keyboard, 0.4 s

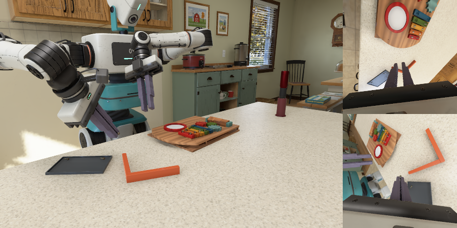R -169 199 585, 28 77 57, -18 62 -76, 2. L -81 151 704, 13 83 -55, 89 -34 -31, 15. Base. Camera 283, 0 25 97, 100 2 0

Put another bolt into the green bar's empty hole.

R> d24 r6 w16 k5 q22 l23
